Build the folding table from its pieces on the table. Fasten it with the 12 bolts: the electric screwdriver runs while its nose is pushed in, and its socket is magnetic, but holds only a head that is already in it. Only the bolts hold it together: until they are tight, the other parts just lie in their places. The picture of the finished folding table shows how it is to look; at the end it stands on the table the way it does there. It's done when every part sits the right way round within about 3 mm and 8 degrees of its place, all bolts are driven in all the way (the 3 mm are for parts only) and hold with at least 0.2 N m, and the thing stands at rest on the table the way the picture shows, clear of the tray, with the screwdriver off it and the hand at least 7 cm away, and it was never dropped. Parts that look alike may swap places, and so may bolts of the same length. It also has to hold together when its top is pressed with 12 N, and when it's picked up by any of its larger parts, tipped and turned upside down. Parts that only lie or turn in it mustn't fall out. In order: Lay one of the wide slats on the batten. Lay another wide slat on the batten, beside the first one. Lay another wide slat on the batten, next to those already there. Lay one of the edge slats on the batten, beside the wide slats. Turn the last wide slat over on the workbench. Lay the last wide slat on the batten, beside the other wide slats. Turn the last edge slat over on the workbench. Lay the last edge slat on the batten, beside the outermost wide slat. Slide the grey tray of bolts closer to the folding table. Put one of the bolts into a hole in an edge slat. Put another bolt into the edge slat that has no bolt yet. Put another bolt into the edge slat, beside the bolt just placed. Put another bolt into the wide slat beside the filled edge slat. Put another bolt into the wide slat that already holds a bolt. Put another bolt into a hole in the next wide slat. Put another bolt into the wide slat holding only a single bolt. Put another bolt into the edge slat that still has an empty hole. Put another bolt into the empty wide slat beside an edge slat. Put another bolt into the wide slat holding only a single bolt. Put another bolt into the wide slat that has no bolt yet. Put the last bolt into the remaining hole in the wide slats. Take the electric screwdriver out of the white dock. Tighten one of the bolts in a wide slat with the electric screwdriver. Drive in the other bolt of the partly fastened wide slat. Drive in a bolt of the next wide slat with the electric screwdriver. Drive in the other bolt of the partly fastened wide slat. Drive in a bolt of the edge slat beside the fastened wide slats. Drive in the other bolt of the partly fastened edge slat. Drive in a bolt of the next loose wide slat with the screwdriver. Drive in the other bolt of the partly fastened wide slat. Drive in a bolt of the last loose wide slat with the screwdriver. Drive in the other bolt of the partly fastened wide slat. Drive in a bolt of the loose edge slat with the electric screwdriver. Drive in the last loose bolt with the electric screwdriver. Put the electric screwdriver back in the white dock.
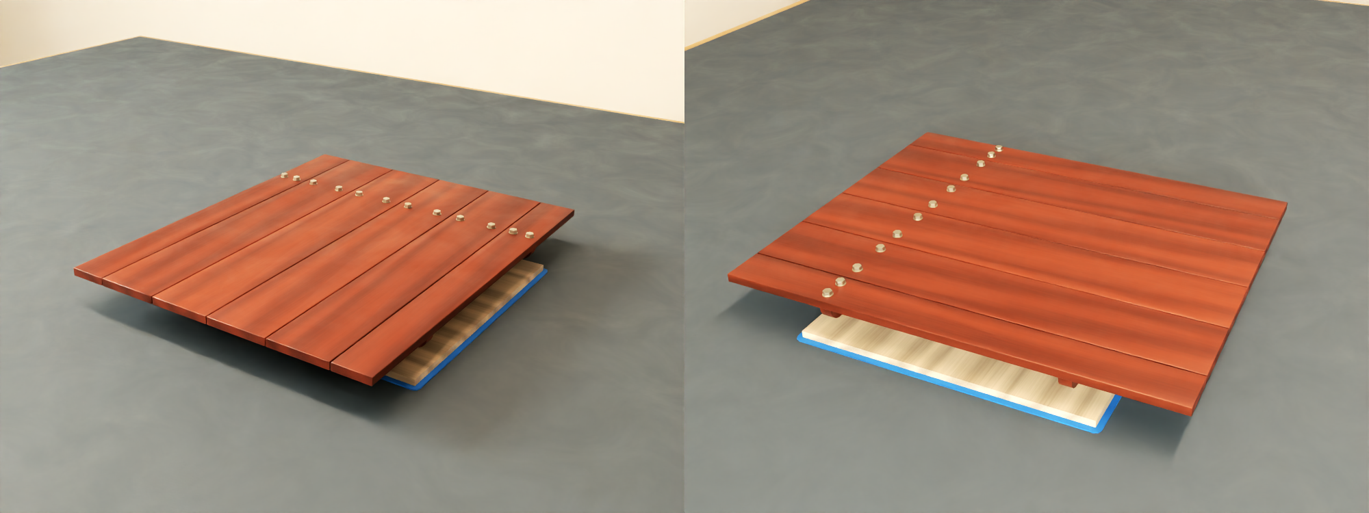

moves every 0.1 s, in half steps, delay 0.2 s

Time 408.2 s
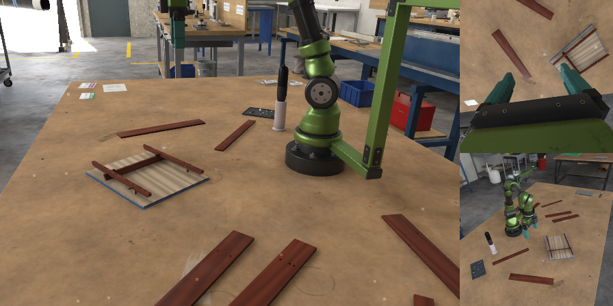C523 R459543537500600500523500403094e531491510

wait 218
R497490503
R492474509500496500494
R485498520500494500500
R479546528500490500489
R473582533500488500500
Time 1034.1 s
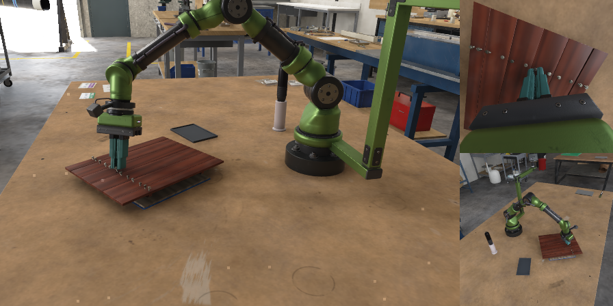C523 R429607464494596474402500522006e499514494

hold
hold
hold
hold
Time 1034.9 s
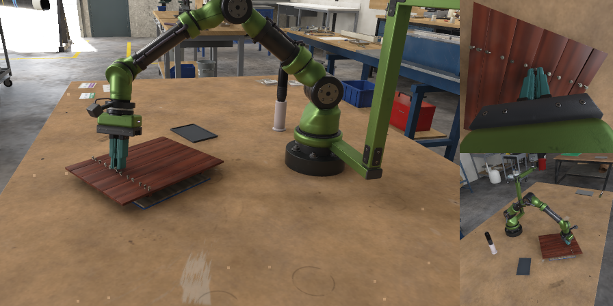C523 R429607464494596474402500522006e499514494

hold
R500502497
hold
R502502499
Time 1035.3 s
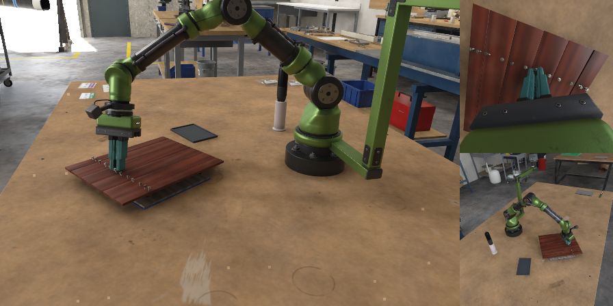C523 R429608464494597475402500522006e498515494

R501504502
R503504503
hold
R501504504
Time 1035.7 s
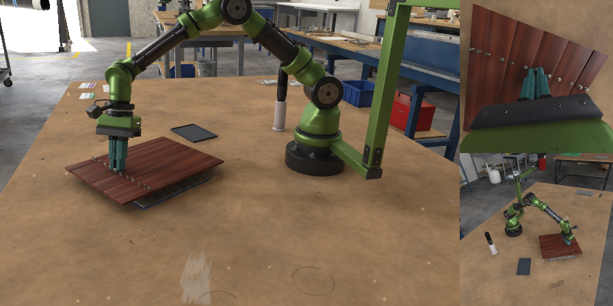C523 R429608464494596474402500522006e499515494

hold
hold
hold
hold
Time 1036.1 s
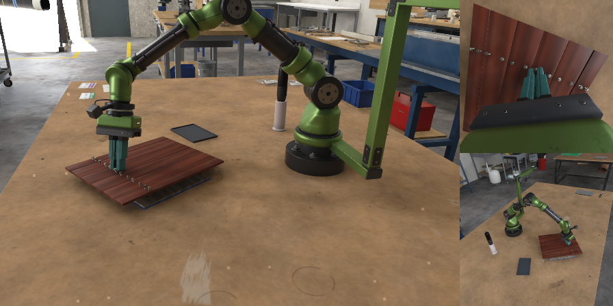C523 R429608464494596474402500522006e498515494

hold
R501504504502500499514
R501504504502500499504
hold
hold
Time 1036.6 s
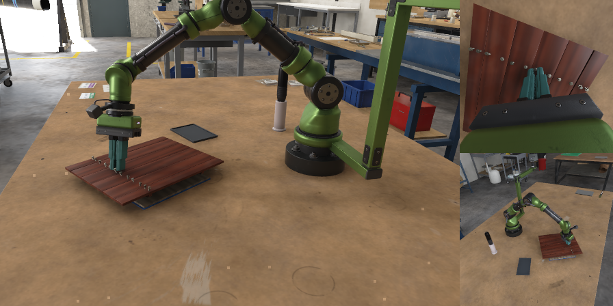C523 R429608464494596474402500521006e498515494

hold
R501496502
R501490502
R499484506
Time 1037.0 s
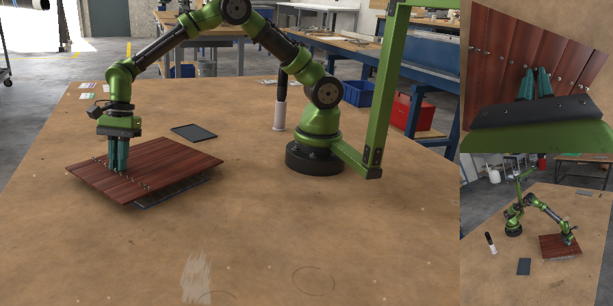C523 R429608464494596474402500521010e498515494

R499480508
R502482512
R502488512
R501494507
